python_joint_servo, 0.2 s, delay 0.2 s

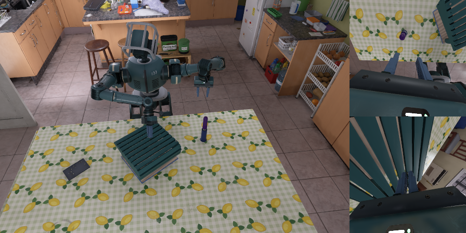R joints 107 12 -104 99 -115 77 -34, 530 11 227, 63 -2 -77, 63 59 50, 6. L joints 136 63 -103 96 -65 116 26, 389 352 404, 0 0 -100, -18 -98 0, 46. Torso joints 346. Base. Camera 1468 93 1283, -72 6 -70, 9 100 -2
right.servo_j([1.865, 0.217, -1.810, 1.734, -2.011, 1.352, -0.591])
right.gripper.move(0.006)
left.servo_j([2.379, 1.095, -1.795, 1.675, -1.139, 2.022, 0.455])
left.gripper.move(0.046)
torso.move(0.346)
base.move(0.000, 0.000, 0.000)

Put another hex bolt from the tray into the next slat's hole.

right.servo_j([1.889, -0.038, -1.814, 1.501, -1.910, 1.298, -1.157])
right.gripper.move(0.000)
